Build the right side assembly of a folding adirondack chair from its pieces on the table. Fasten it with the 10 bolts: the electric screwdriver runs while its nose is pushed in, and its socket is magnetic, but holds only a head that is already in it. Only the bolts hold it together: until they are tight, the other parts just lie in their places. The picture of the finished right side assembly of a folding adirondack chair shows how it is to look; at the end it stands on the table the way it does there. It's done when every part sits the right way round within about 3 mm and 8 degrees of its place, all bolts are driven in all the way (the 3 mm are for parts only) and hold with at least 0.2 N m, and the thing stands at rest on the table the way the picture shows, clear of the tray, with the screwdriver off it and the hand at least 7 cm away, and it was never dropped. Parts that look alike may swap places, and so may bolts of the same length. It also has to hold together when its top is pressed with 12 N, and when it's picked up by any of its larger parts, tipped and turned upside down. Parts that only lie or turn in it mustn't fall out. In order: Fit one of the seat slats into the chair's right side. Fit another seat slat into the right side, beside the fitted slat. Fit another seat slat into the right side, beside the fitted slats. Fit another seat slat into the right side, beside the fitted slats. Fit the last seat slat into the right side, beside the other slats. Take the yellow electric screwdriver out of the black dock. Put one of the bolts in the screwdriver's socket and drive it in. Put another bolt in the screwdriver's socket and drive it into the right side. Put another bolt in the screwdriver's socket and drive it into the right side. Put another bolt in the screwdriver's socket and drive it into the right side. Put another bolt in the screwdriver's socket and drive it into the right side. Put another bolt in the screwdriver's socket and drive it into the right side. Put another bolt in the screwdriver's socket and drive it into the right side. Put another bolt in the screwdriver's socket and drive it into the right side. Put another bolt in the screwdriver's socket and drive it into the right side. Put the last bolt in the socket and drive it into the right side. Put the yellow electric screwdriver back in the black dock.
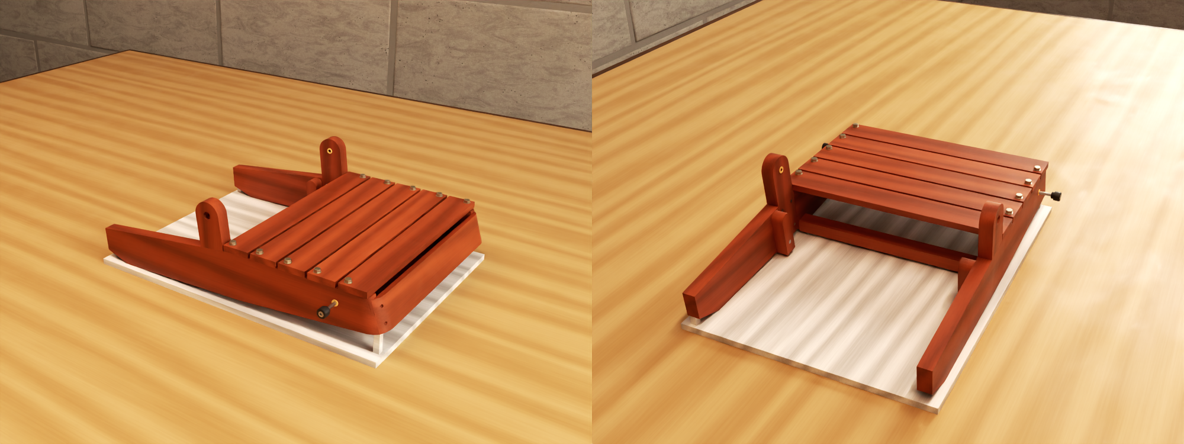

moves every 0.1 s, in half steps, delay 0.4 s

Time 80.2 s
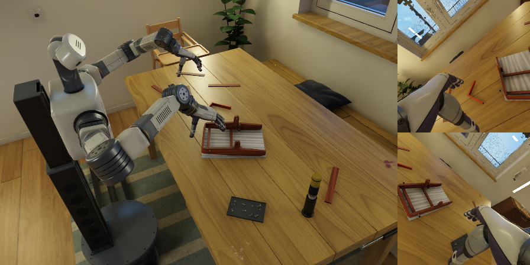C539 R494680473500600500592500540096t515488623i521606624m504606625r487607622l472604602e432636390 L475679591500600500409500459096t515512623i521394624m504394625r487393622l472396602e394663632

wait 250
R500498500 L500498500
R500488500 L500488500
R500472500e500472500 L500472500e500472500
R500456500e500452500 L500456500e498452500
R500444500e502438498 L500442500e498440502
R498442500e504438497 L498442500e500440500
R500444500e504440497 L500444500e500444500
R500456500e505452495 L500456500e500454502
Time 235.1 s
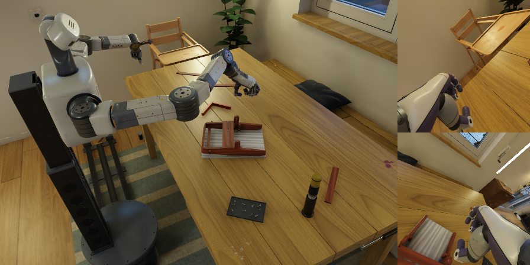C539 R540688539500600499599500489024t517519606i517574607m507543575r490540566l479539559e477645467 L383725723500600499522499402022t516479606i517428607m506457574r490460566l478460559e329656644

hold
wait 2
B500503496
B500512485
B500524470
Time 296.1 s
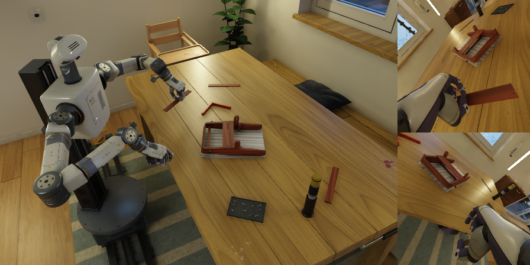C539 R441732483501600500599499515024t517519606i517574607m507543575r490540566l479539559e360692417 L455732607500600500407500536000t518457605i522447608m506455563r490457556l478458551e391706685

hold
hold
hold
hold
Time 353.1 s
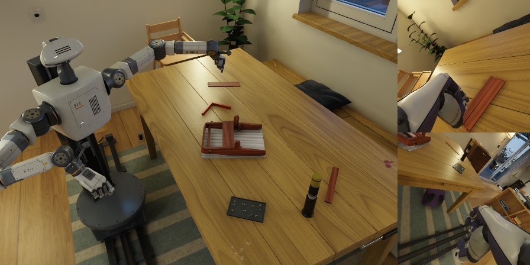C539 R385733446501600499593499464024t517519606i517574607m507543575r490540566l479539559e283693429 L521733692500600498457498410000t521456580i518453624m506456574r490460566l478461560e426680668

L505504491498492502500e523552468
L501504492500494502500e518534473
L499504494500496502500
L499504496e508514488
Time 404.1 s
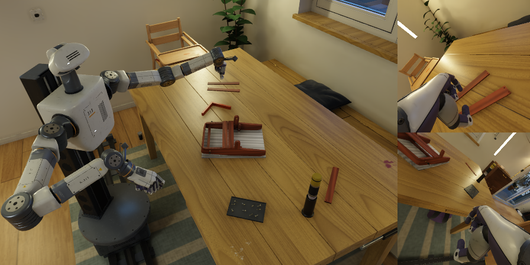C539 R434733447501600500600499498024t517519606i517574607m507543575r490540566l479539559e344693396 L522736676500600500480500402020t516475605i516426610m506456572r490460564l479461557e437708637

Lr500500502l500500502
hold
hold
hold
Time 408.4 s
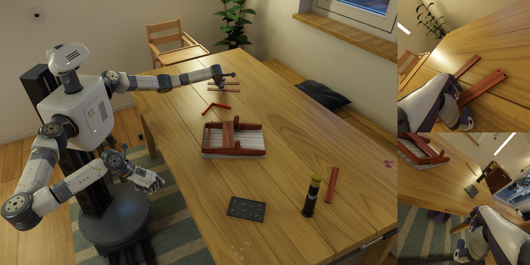C539 R434733447501600500600499498024t517519606i517574607m507543575r490540566l479539559e344693396 L520762676500600500478501402025t516481606i516426607m506456574r490460566l479461560e432719637

Lt501500500
hold
Li499498502
hold
Lt499500500
hold
hold
hold
Li499497502
hold
hold
hold
hold
hold
Li499497502
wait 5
Li499496502
Lt500499500i500501501
Lt501496499i501505499m500500498r500500498l500500498
Lt501492499i501508498m500500497r500500497
L500510498t501492499i501509498m500500497l501500497
Lt501492499m500500497r500500497
Lt501493499i500505499m500500497r500500497l501499498
Lt501502501i500498502m500500504r500500503l500500503
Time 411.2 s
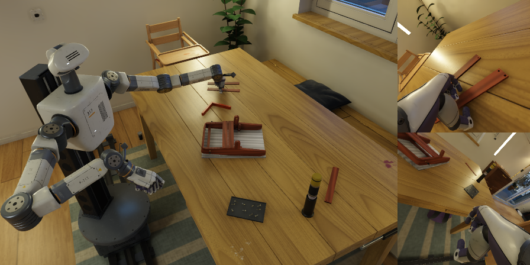C539 R434733447501600500600499498024t517519606i517574607m507543575r490540566l479539559e344693396 L520762676501600501478501402024t516480606i517426607m506456574r490460566l478461559e432720637

Li500500501m500501504r500500503l500501503
Lt500499500i500503500m500500501r500499500l500500501
Lt501495500i501506499m500500497r500500497l500500497
Ll501500497
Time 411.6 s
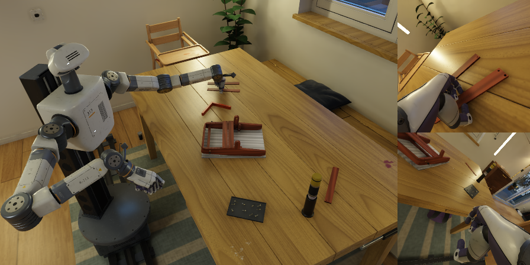C539 R434733447501600500600499498024t517519606i517574607m507543575r490540566l479539559e344693396 L520762676500600500478500402013t516474605i518435605m506456569r490460562l479460556e432720637

Lt501493499i501508498m500500497r500500497l501500498
Lt501493498m500500497r500500497l501499498
Li501509497m500500497l500500498
Lm500500497r500500497l500500498
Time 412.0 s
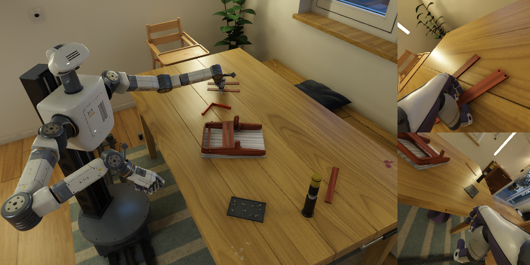C539 R434733447501600500600499498024t517519606i517574607m507543575r490540566l479539559e344693396 L520762676500600500478500402013t517474605i518435606m506456571r490460563l479460557e432720637

Lm500500497l500500498
Lm500500497r499499498l500499498
Lm500499498
Lm500499498l500499499
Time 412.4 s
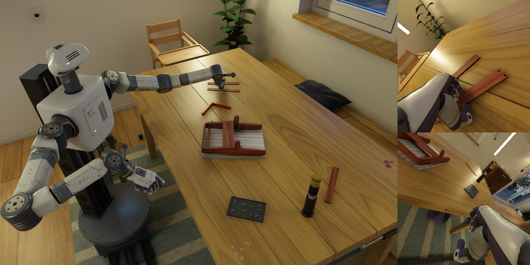C539 R434733447501600500600499498024t517519606i517574607m507543575r490540566l479539559e344693396 L520762676500600500478500402012t517473606i518435607m506456567r491460560l479460554e432719637

Lr500499499l500499499
hold
Lr500498499
hold
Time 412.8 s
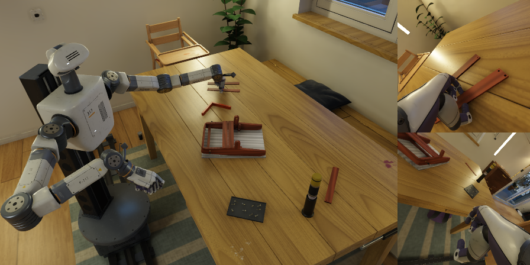C539 R434733447501600500600499498024t517519606i517574607m507543575r490540566l479539559e344693396 L520762676500600500478500402013t517473606i518435607m506455563r490459557l479459552e432720637

hold
R505500503502502502500 L500508502
R507498505505504503500 L498502502
R512498510507508507500 L500494502
R516496513512514510500 L500484502t501493497
R523496518516518513500 L502470502
R528494520521522517500 L502462498
R530494521523524518500 L498462488496502499500
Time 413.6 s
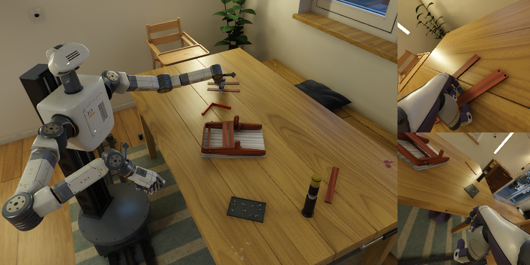C539 R435733447499600502600501496024t517519606i517574607m507543575r490540566l479539559e344693396 L520762676500600500478500402013t517473607i518435607m506455563r490457556l478459551e432719637

R530494523524526520500 L494466475493502497500
R529494526524526520500 L486470456487504494500e475510522
R528492524523524518500 L483474434480506491500
R530492523523524518500 L477478415476506488500
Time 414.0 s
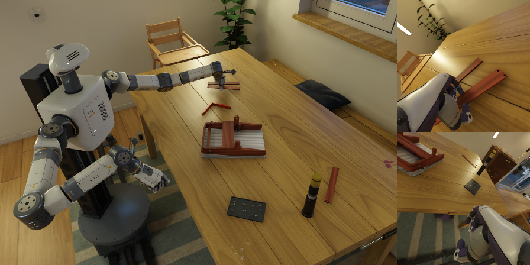C539 R439732451490598515598512484024t517519606i517574607m507543575r490540566l479539559e353694398 L520756676500600500478500402012t518473607i518435607m506455563r490457556l478459551e432718637

R530494523523526518500 L473478399471506487500
R530494523524526520500 L472480393470508489500t499493496
R530494523523526518500 L472480393468508491500
R530494523523524518500 L474480393466506492500
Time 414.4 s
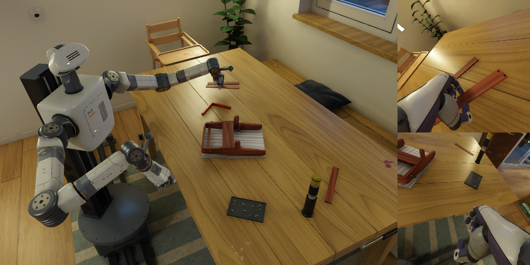C539 R445730457482593533591528471024t517519606i517574607m507543575r490540566l479539559e363695400 L518750665505599490475492404012t518473607i518435608m506455563r490457556l478459551e428720641

R528496522523524518500 L475480391466506494500e493530483
R528498522524526520500 L475482391467508495500
R528496524526526520500 L473484389467508497500
R529496526525526518500 L473484389467506497500e499522480
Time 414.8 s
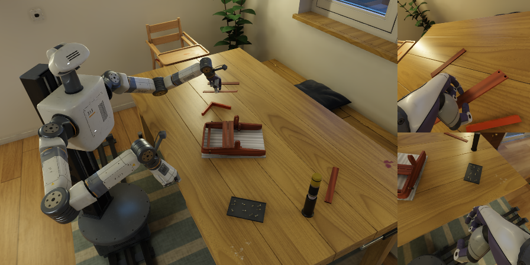C539 R451728462477583551580546462024t517519606i517574607m507543575r490540566l479539559e371696403 L512746644512595471469475408012t517473607i517435608m506455563r490457556l478459551e423727642

R528496524523524518500 L473482389465506500500e496504499
R526496524523524518500 L474480393466506502500e496488515
R526496524523526518500 L472480395466506504500e497484519
R526496524523526518500 L474484395466506506500e501482516
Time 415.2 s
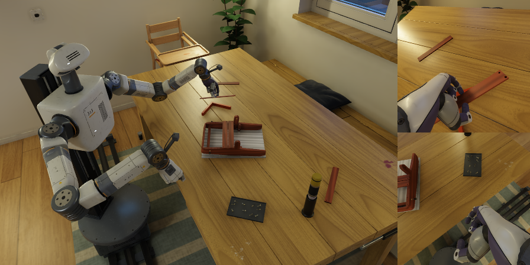C539 R456727468477569568566563458024t517519606i517574607m507543575r490540566l479539559e378698407 L507742621514586450464457417012t517473607i517435608m506455563r490457556l478459551e422733637

R527496526523524518500 L476486393467506508500i502510496e504480513
R527496526526524520500 L477488390467508510500e510478509
R527496526524526520500 L476488393469506509500e515492491
R527496526523526518500 L475484391469506511500
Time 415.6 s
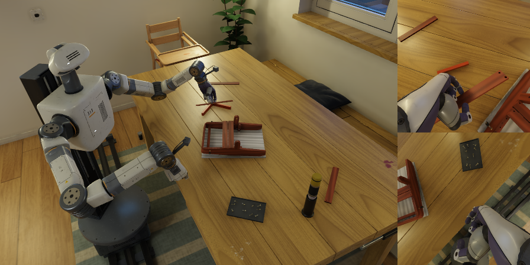C539 R462726473482554582549577459024t517519606i517574607m507543575r490540566l479539559e383700410 L502738600511573433462440429012t517472607i517435608m506455563r490457556l478459551e421733639

R527498526523526518500 L475484389470506513500
R526498524523526518500 L477484390470508515500
R526498524524526520500e512508510 L477486388472508517500
R525496526525524518500 L477484388473508519500
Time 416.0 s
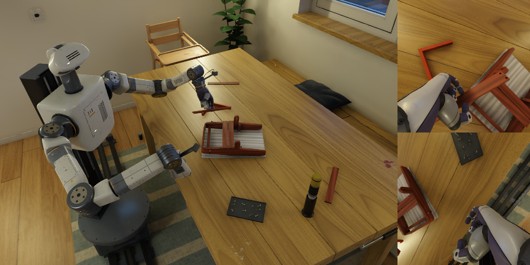C539 R468724479491538592531589466024t517519606i517574607m507543575r490540566l479539559e387702413 L497734578504558418463425445012t517472607i518435608m506455563r490457556l478459551e423729640

R525496526525524518500 L477484388475508518500
R525494528523526518500 L479482390475508520500
R525496528524526520500 L479482390477508522500
R523496527521522517500 L477480390478508524500
